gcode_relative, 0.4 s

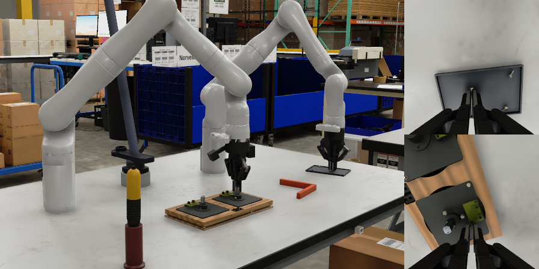R 385 90 820, 1 1 -100, -94 35 -1, 6. L 378 647 788, 0 0 -100, -99 -14 0, 2. Camera 1469 -1156 1275, -69 70 -18, 71 71 1

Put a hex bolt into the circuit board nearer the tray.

T1 G91 G1 X2.0 Y-0.9 Z1.0 A0.0 B0.0 C0.0 S0.0
T2 G91 G1 X0.0 Y0.0 Z0.0 A0.0 B0.0 C0.0 S0.0
